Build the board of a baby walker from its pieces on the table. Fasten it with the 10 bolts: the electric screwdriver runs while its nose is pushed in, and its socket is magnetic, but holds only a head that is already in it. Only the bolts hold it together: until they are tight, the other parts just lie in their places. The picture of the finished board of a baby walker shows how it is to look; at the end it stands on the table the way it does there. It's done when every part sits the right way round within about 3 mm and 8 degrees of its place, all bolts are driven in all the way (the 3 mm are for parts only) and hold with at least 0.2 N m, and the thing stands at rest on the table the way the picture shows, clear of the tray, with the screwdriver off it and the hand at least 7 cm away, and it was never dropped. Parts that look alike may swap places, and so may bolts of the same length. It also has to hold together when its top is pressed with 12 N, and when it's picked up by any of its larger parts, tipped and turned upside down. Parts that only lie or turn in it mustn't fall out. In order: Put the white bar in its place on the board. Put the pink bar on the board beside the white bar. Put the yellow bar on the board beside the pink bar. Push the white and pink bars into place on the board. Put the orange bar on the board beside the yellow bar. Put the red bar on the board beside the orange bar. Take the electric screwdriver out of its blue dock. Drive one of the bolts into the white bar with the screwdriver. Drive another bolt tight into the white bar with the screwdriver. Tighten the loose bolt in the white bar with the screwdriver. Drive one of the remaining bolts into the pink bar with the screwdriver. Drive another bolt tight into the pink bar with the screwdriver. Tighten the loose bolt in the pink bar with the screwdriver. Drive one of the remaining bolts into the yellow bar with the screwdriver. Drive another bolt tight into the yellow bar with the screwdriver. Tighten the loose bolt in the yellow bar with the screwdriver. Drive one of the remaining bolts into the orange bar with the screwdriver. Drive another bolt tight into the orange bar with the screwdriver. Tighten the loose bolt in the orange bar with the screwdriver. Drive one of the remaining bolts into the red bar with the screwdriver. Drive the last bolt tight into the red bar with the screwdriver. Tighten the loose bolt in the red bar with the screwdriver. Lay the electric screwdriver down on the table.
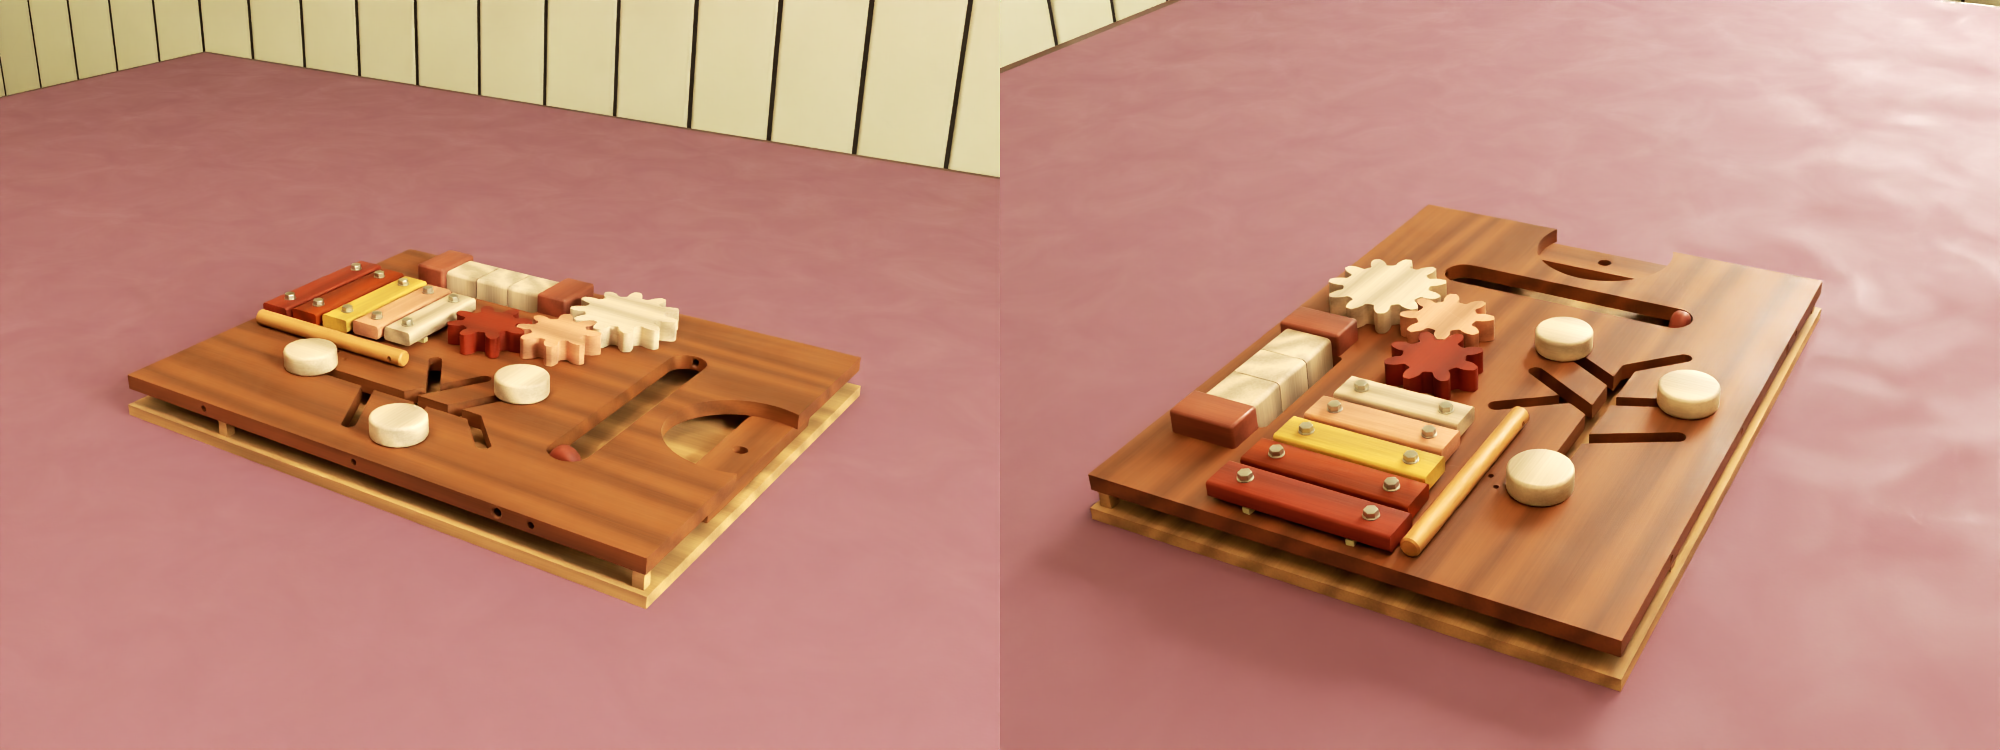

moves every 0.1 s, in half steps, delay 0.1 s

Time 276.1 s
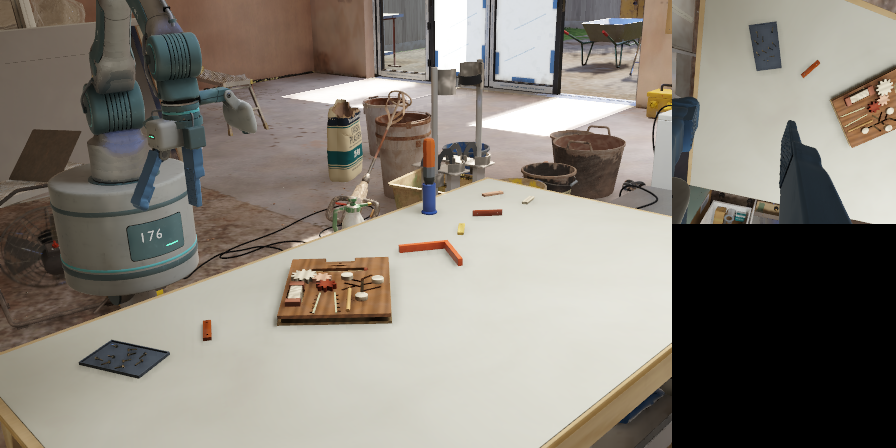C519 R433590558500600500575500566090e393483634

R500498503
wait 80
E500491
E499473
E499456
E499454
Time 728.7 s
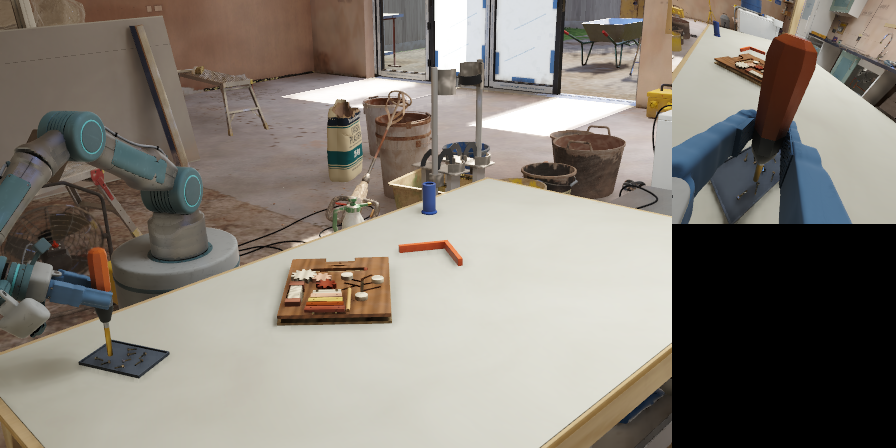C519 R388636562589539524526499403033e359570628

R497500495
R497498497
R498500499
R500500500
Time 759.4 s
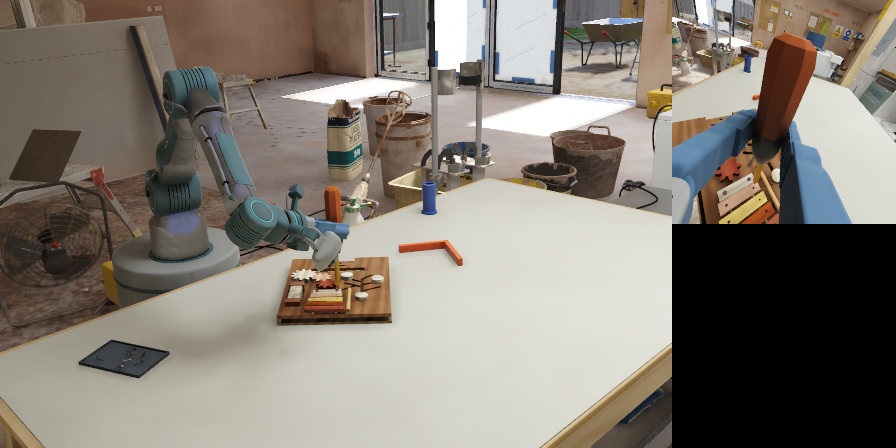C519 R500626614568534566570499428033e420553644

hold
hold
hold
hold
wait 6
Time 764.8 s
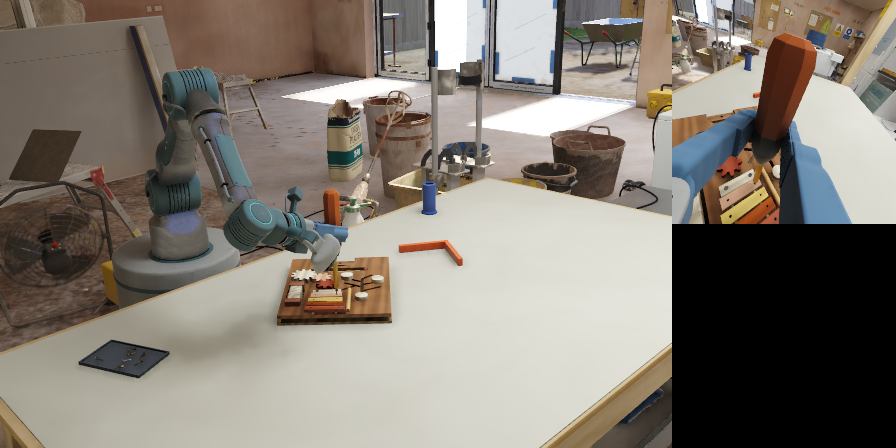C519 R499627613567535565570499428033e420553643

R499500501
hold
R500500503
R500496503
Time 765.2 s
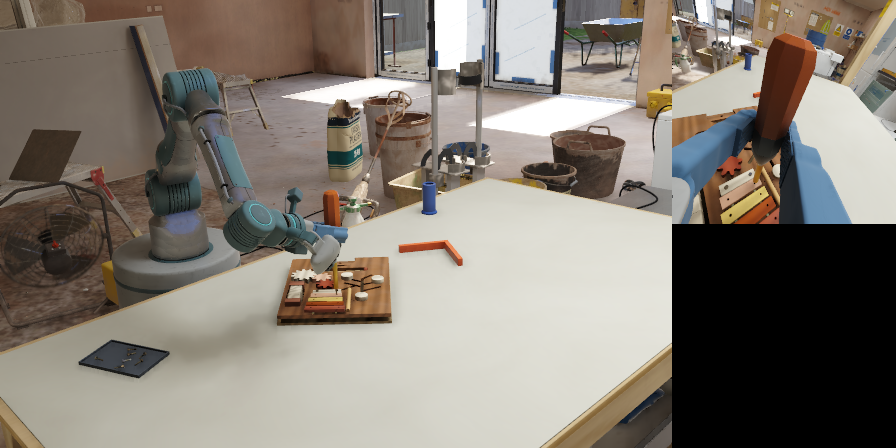C519 R499627613567535565570499428033e420554643

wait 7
R500498503
hold
R500496503
hold
hold
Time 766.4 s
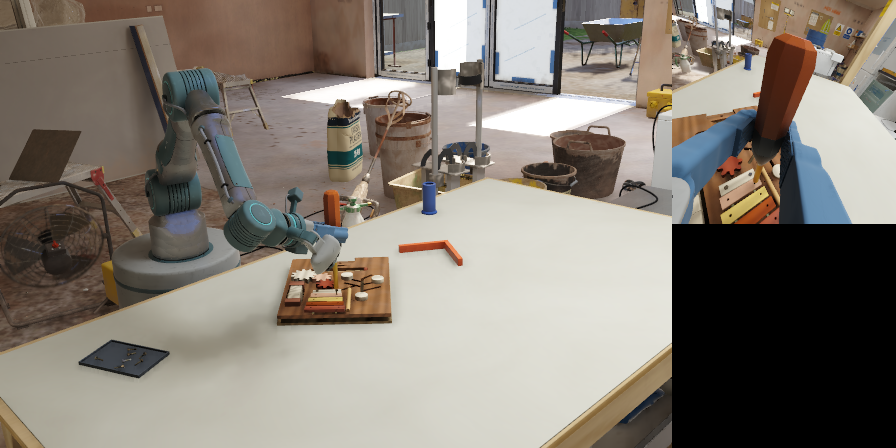C519 R499627613567535565570499428033e420553643

hold
R499496501
hold
hold
hold
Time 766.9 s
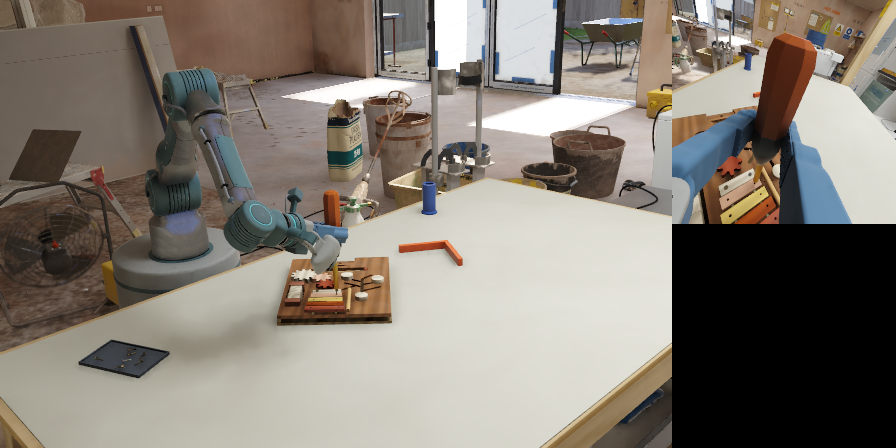C519 R499628613567535565570499428033e420554643

R499496504
R499498504
hold
R499498501
R497498500
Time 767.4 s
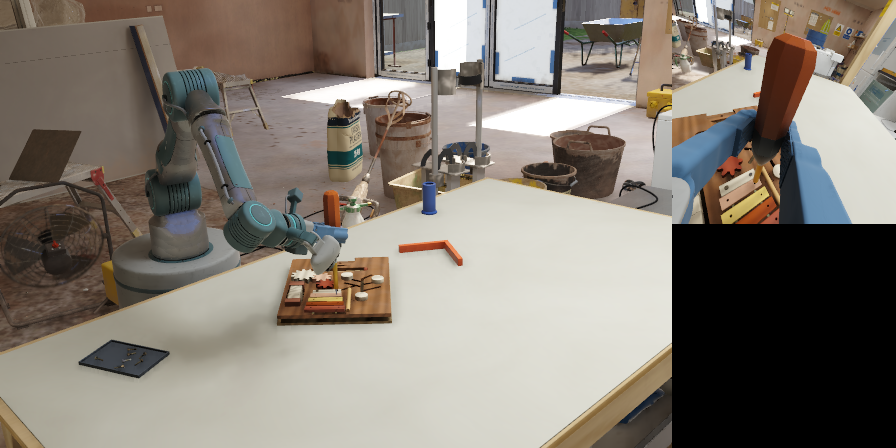C519 R499628613567535565570499428033e420554643

R499498499
R500498500
R501498501
R503498503
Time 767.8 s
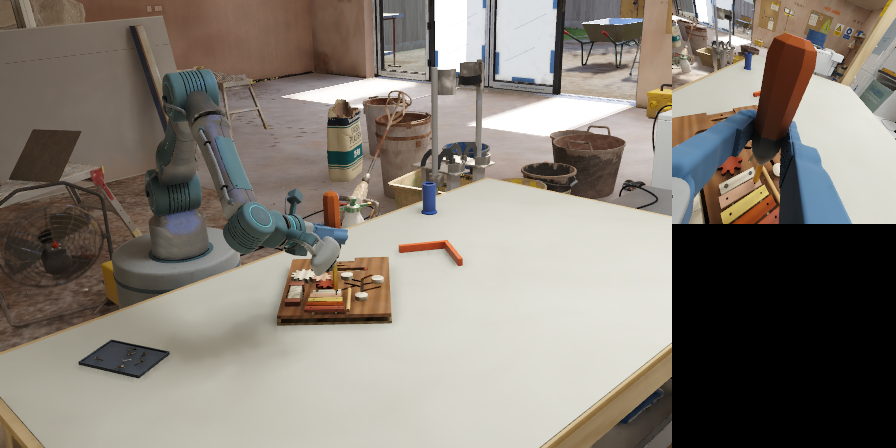C519 R499628613567535565570499428033e420554642

R501498504
R500498506
R499498504
R499498504
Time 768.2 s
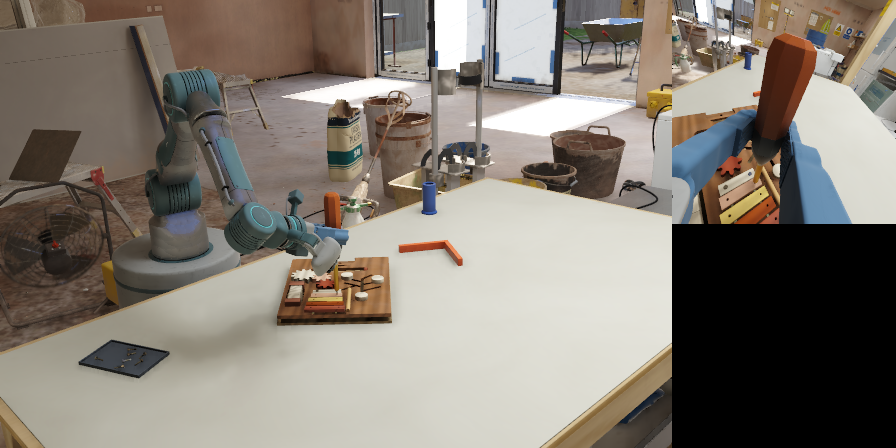C519 R499629613567535565570499428033e421554642

R497498503
R496498501
R497498500
hold
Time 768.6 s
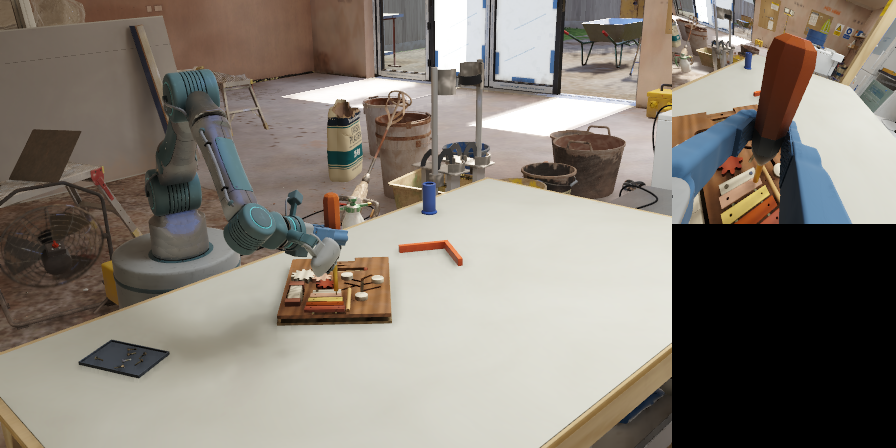C519 R499629613567535565570499428033e420554642

R501498501
hold
R500498503
hold
hold
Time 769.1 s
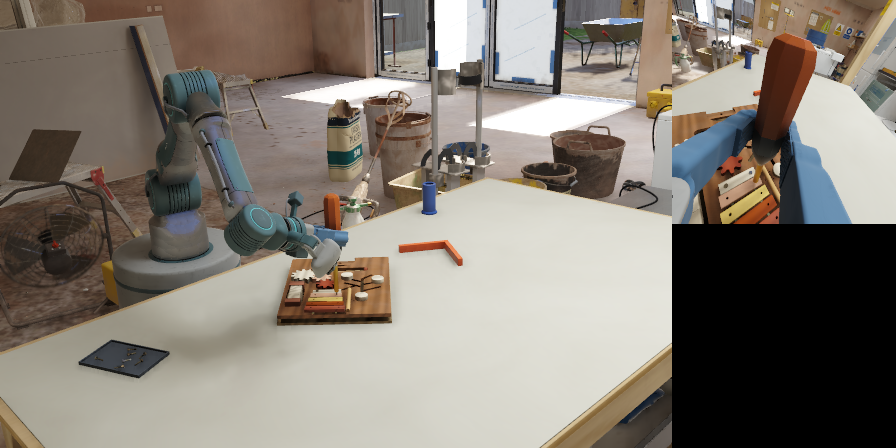C519 R499630613567535565570499428033e421554642

hold
hold
hold
hold
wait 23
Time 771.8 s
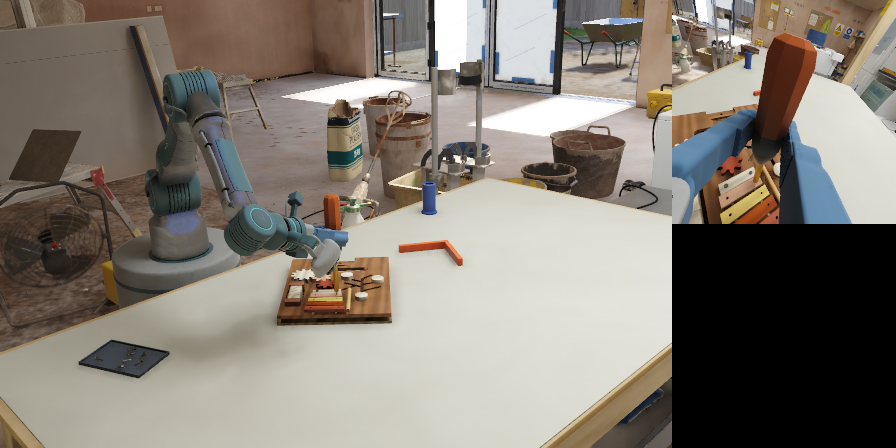C519 R499630613567535565570499428033e421554642

hold
hold
hold
hold
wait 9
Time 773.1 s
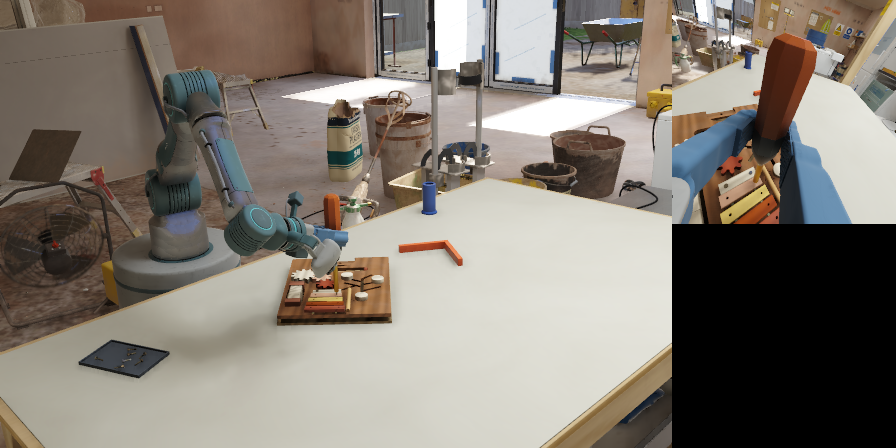C519 R499630613567535565570499428033e421554642

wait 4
R500496500
R499498496
R499498496
R501498499
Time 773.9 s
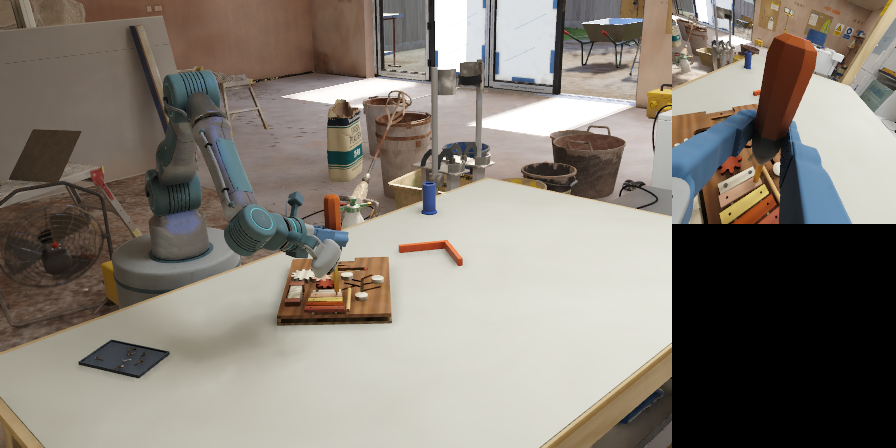C519 R499630612567535565570499428033e421555642

R503498503
R500498506
hold
R497498503
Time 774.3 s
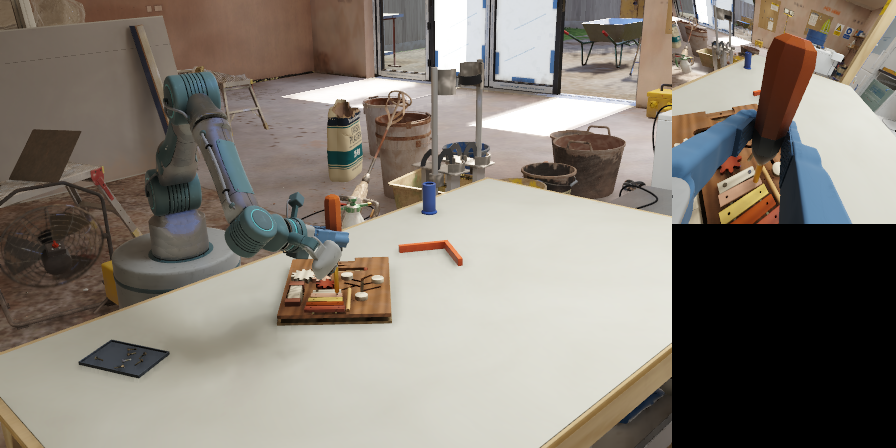C519 R499630613567534565570500428033e421555642

R497498503
R496498501
hold
R497498500
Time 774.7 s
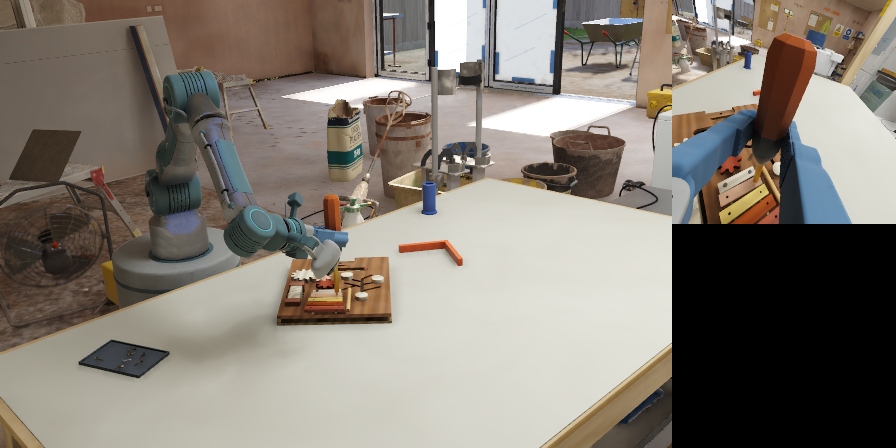C519 R499630612568534565570499428033e421555642

R499496499
R501496499
hold
R501498504
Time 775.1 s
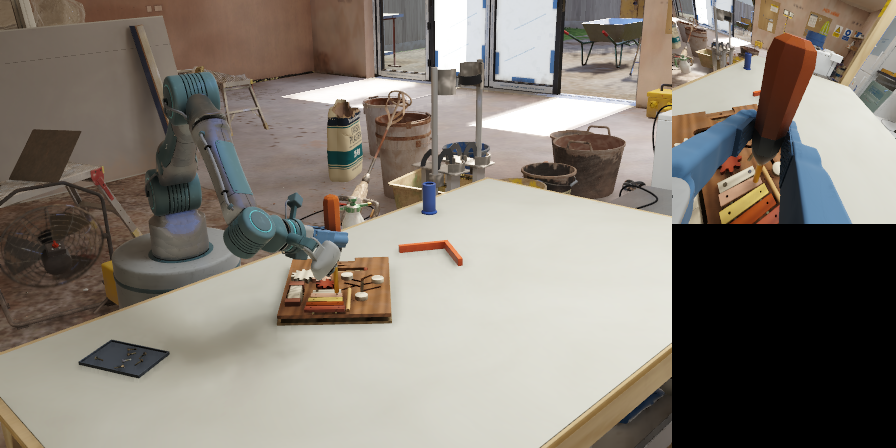C519 R499630612567534566570500428033e421555641

hold
R499496504
hold
hold
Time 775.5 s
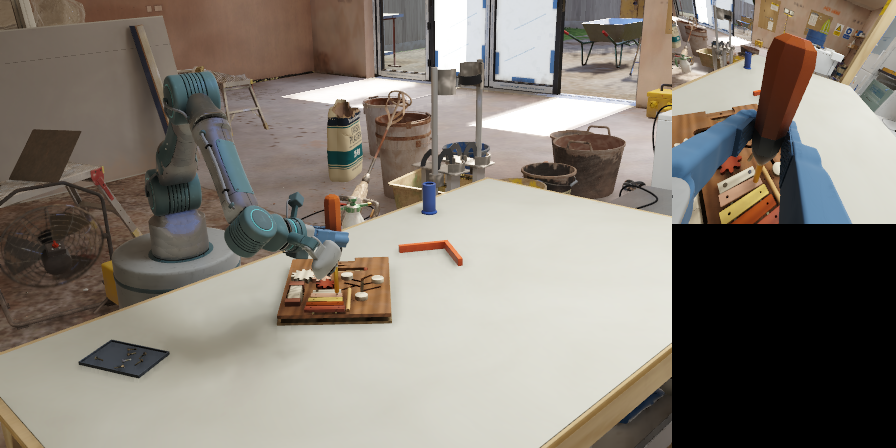C519 R499630612567534565570500428033e421555642

R499496501
hold
hold
hold
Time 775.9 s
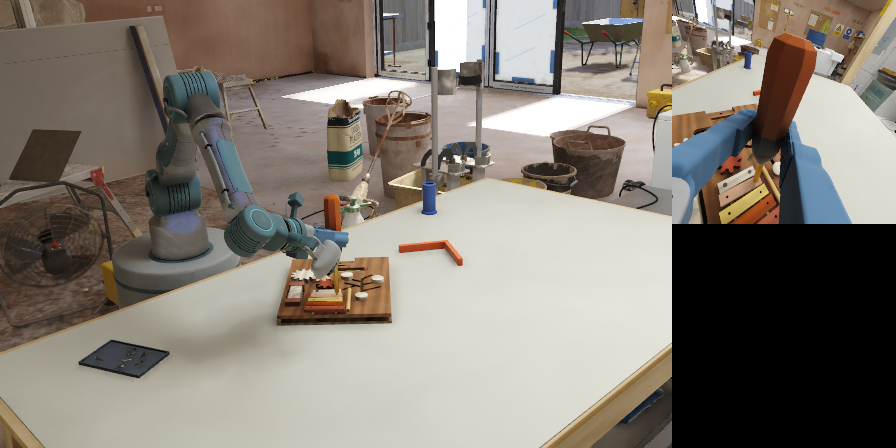C519 R499630612567534565570499428033e421555642

hold
hold
hold
hold
hold
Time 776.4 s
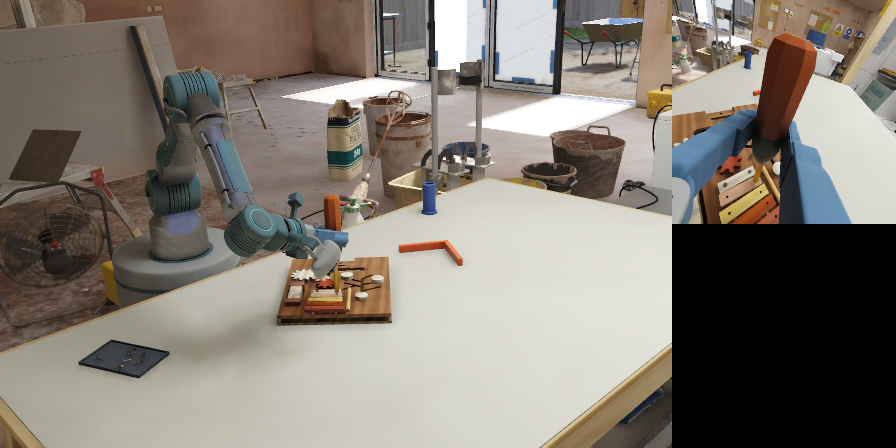C519 R499630612567534565570499428033e421555642

hold
hold
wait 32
R499498501
R499502501
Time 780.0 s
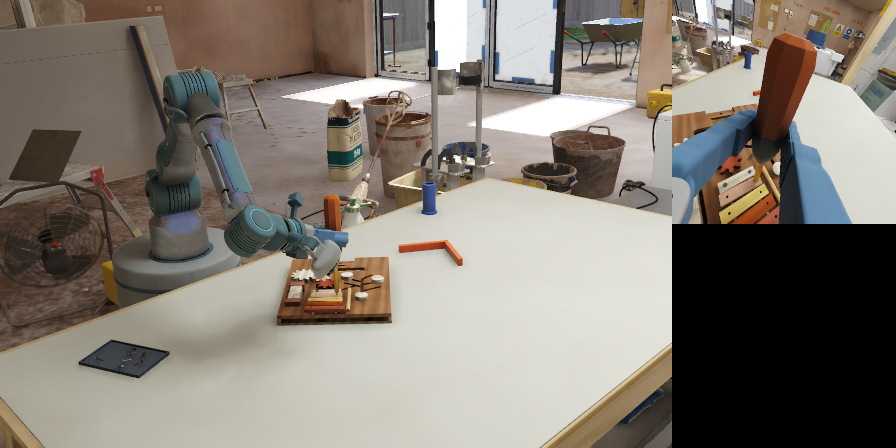C519 R499630612567534565570499428033e421555642

R499504501
R499506501
hold
hold
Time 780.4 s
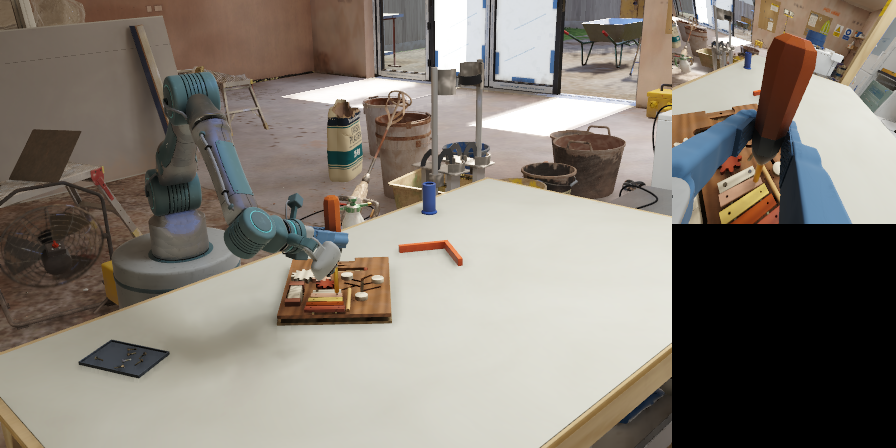C519 R499630612568534565570500428033e421555641

hold
hold
hold
R499504501
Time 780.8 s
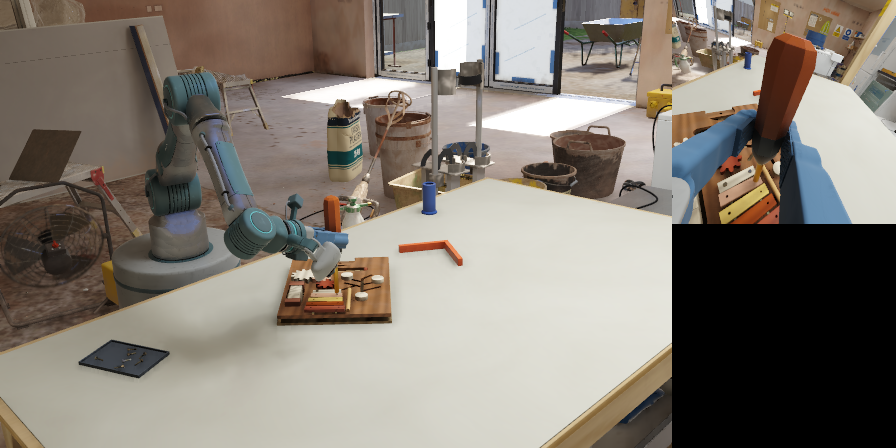C519 R499630612568534566570500428033e421555641

hold
hold
hold
hold
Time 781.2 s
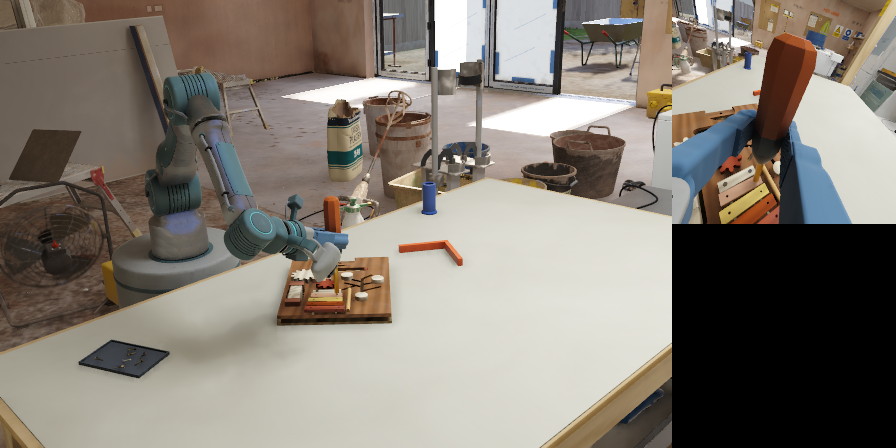C519 R499631612568534566570500428033e421556641

hold
R500504503
hold
hold
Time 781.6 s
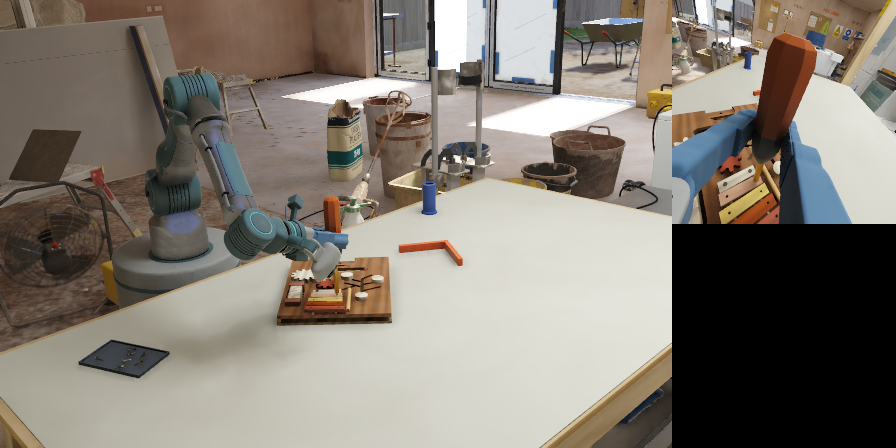C519 R499631612568534566570500428033e421556641

hold
hold
hold
R499504501
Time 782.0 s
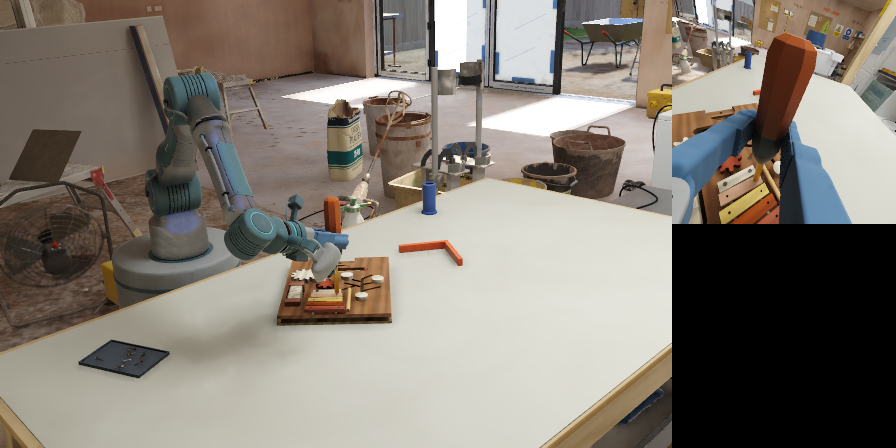C519 R499631612567534566570500428033e421556641

hold
hold
hold
hold
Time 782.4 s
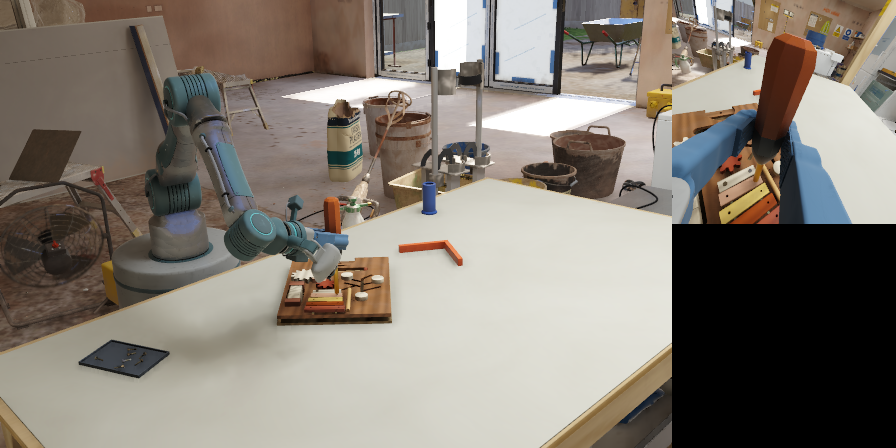C519 R499631612568534566570500428033e421556641

hold
R500504503
hold
hold
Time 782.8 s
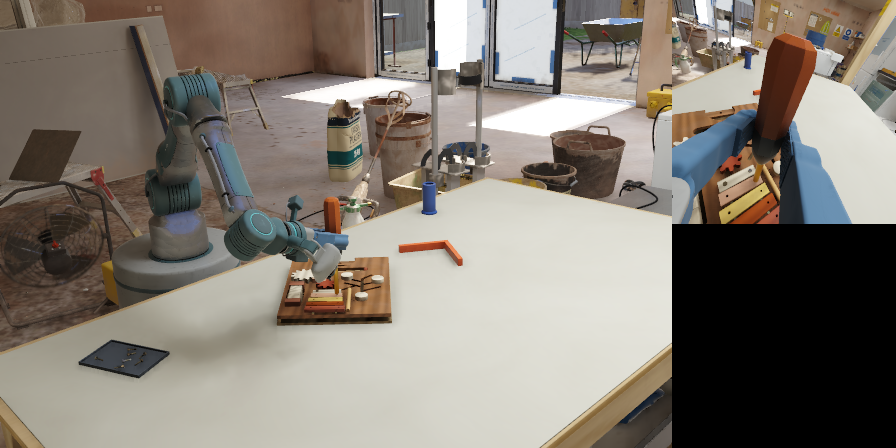C519 R499631612567534566570500428033e421556641

hold
hold
hold
hold
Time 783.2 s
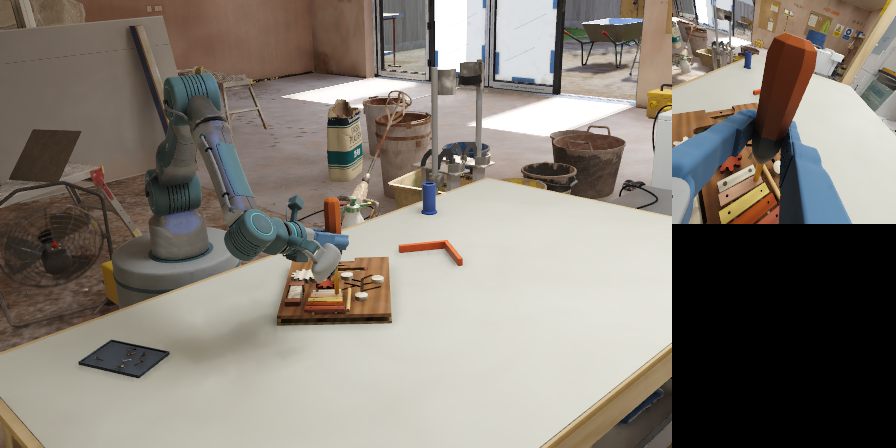C519 R499631612567534566570500428033e421556641

R499500501
R499496501
R499494501
R499494504499498501500
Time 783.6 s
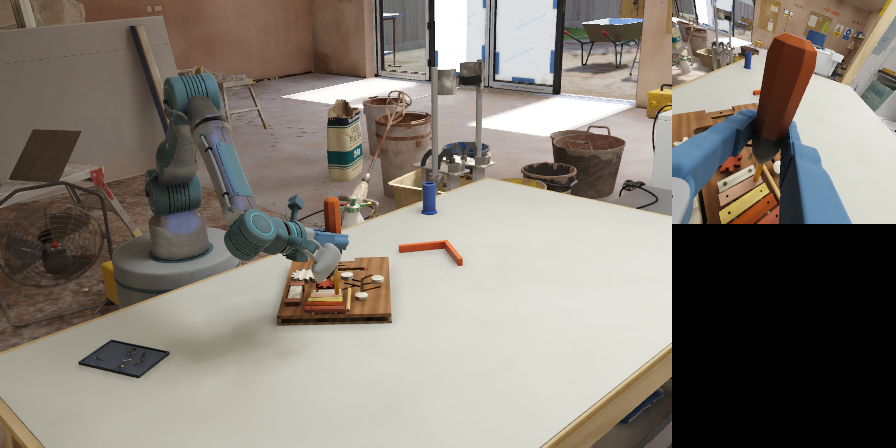C519 R499631612567534566570500428033e421556641

R499496504499496501500
R497494503499496501500
R499494501500496500500
R499492501500496500500
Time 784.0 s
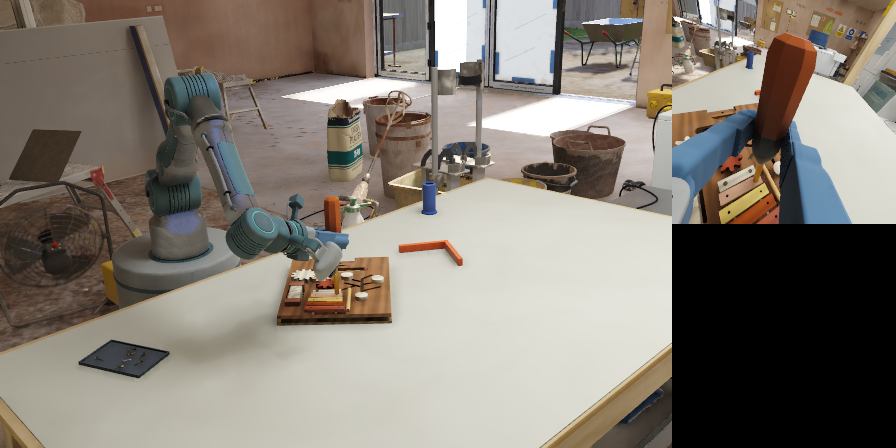C519 R499631613566534567571500430033e421556641

R499490501
R499490501
R500490503
R500492503
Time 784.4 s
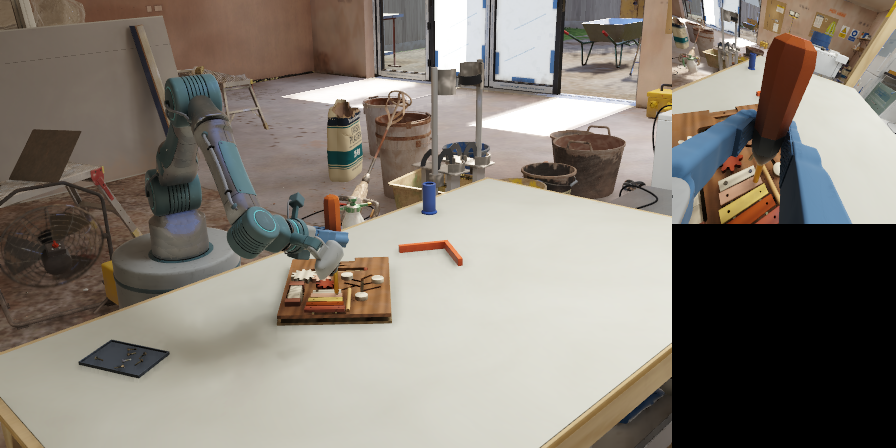C519 R499630612565534568572500431033e422556641

hold
hold
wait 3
R500494503
R500490503
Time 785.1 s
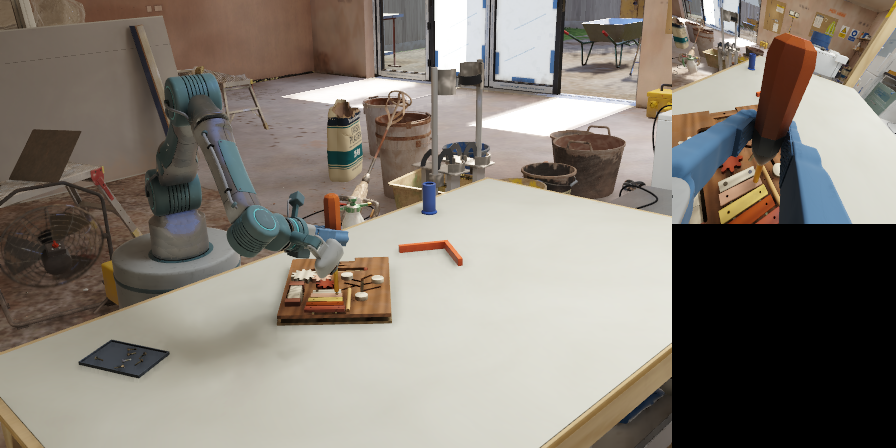C519 R499629613565534568572500431033e421556641

R498486504
R497484503
R499486501
R501488501
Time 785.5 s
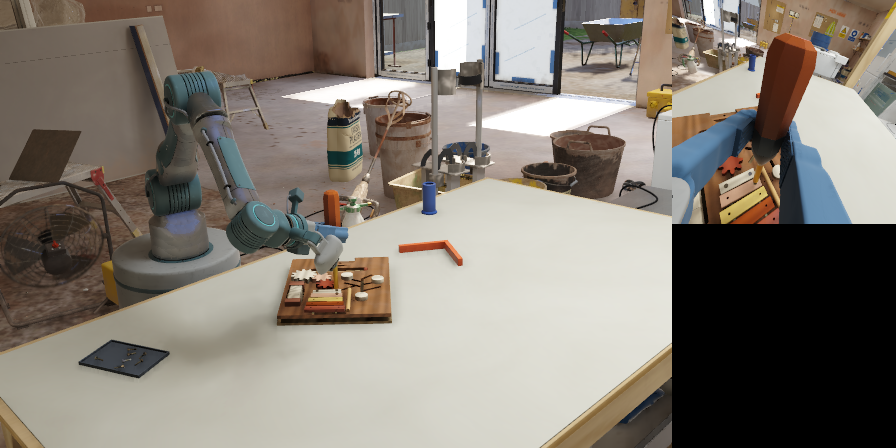C519 R499627613565534568572499431033e421555642

R500490503
hold
R499496501
hold
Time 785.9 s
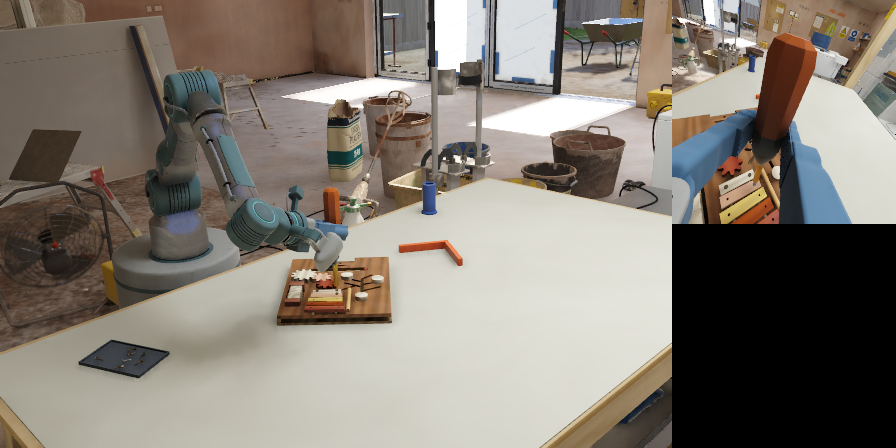C519 R499626613565534568572500431033e421554642

hold
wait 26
R496494501
R487484495500502500500
R472478488500504500500
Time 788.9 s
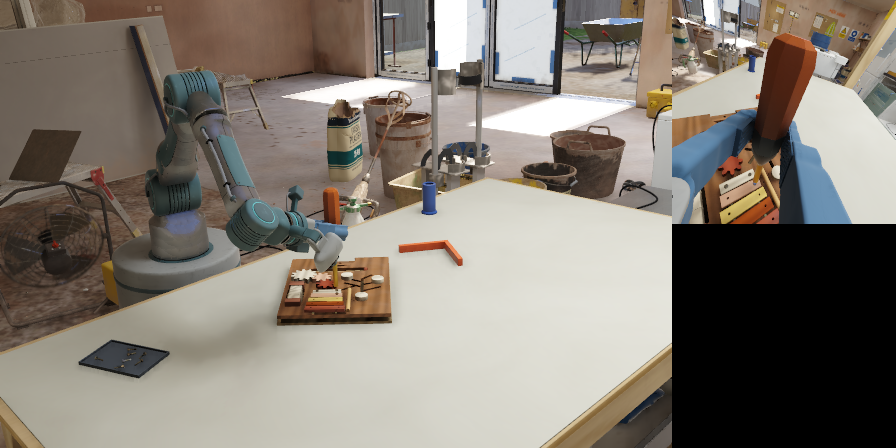C519 R498625612565534567572500431033e420554642

R447482473500508500500
R425490461500512500500
R411494451500514500500
R406496451500512503500
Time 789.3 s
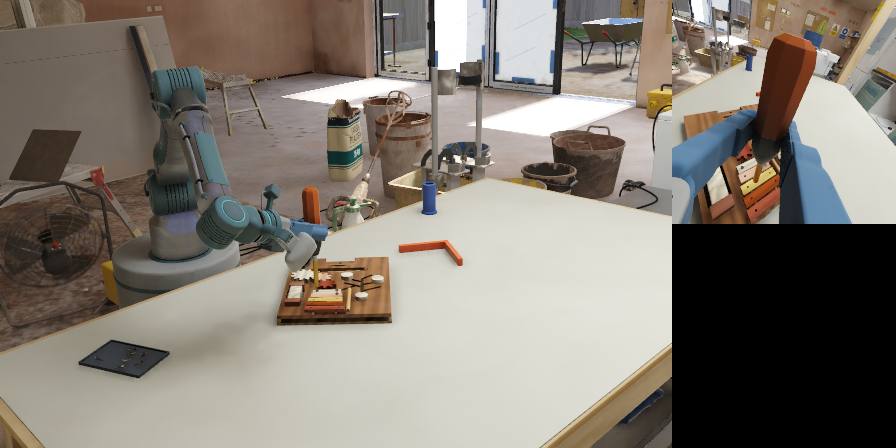C519 R483623604571534562566499425033e411552641

R405498450500512503500
R405498451499514502500
R404498454499514502500
R404496455499514502500
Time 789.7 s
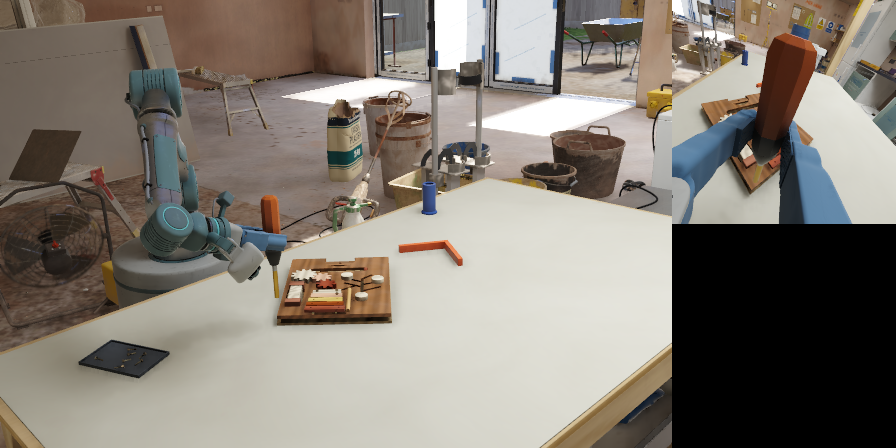C519 R463623593576535554558499418033e400552639

R405496451500512500500
R404496452502512501500
R404498453501514503500
R404498453499514502500
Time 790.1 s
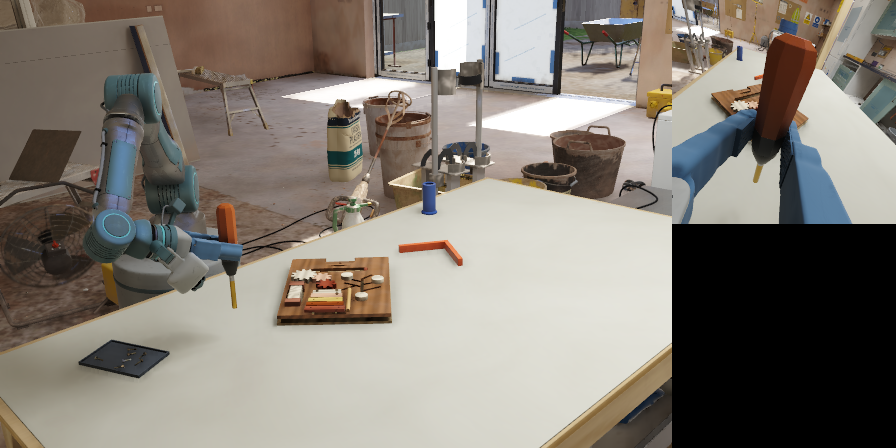C519 R442623582581536546549500413033e389554635

R405498453499514502500
R406498452499514502500
R406498451499514502500
R407500449500514500500
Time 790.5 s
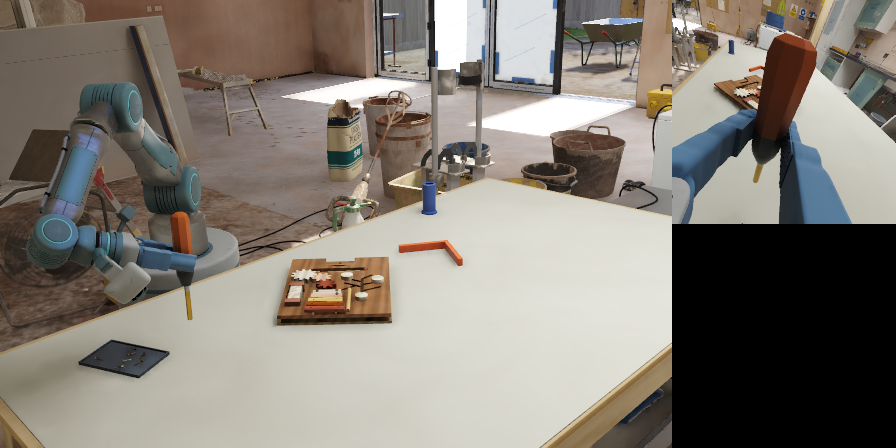C519 R424623572585537538541500409033e381557633

R406504450500514500500
R407512453500514500500
R416526457499514502500
R432538465499512502500
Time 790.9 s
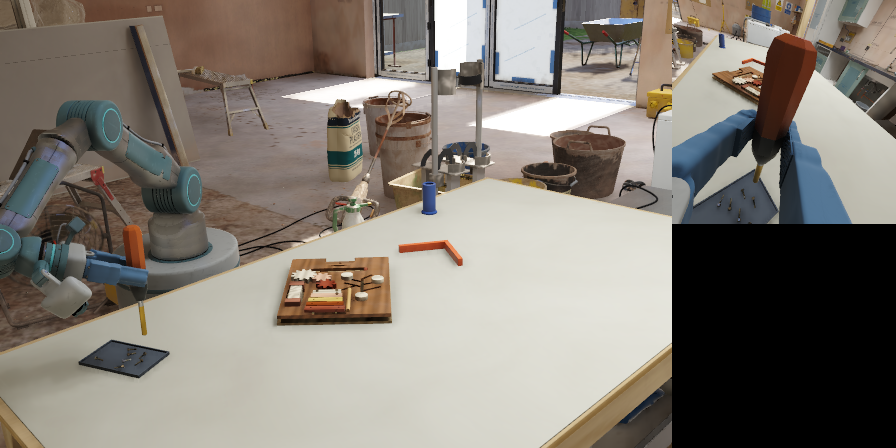C519 R403626562588537530532500405033e369564629

R459544478500510500500
R482540490
R496522499500504500500
hold
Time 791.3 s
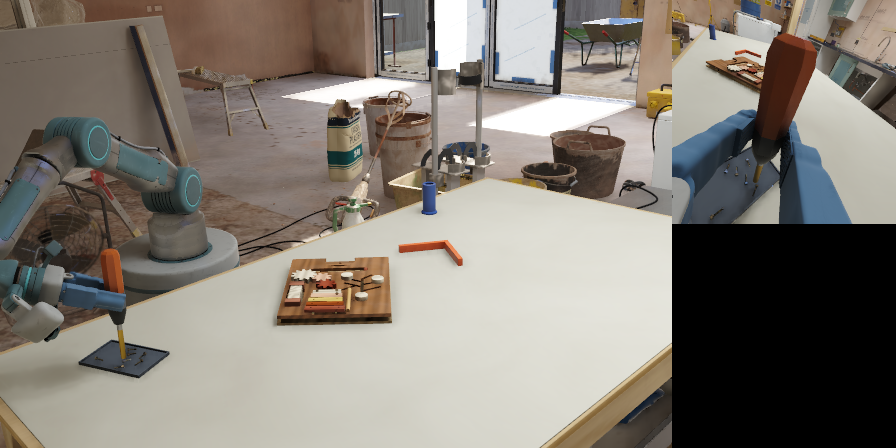C519 R396635557590537524526500404033e363572625

hold
hold
hold
hold
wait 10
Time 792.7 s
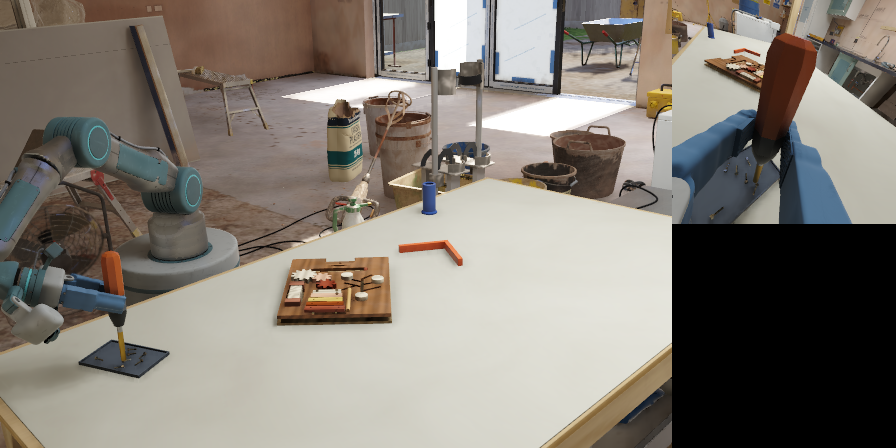C519 R396636557590537524526500403033e363572625

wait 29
R499496502
R498498499
R499500498
R499500498500498500500
R499498498
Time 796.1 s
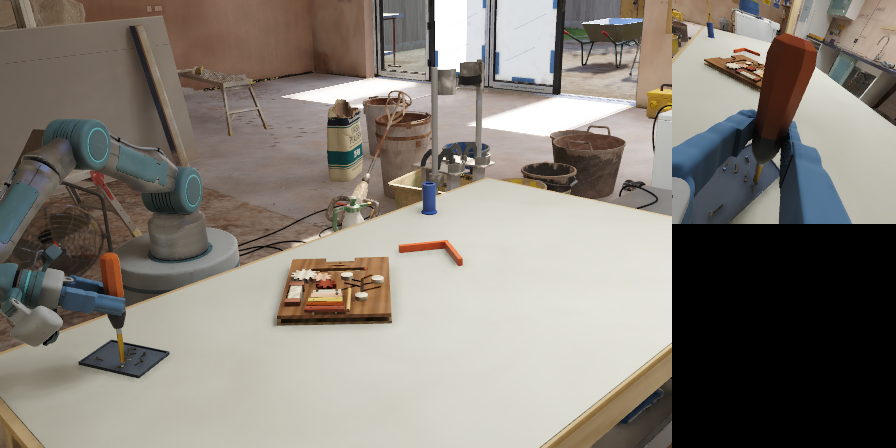C519 R395636556590537524526500403033e363574624

R498500499
R499502502
hold
R499498504
